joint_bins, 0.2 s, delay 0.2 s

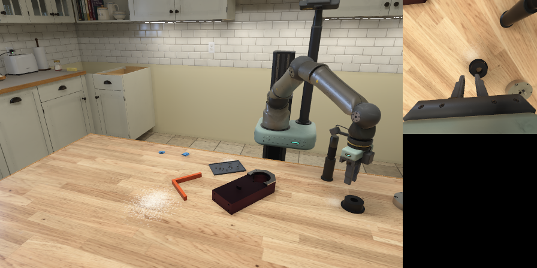R joints -17 51 20 61 -17 70 -20, 633 296 121, 0 0 -100, -82 57 0, 23. Torso joints 431. Base. Camera 1518 95 608, -87 -32 -38, -34 94 -2

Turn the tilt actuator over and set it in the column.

126 130 128 125 128 130 129 53 128 128 128 128
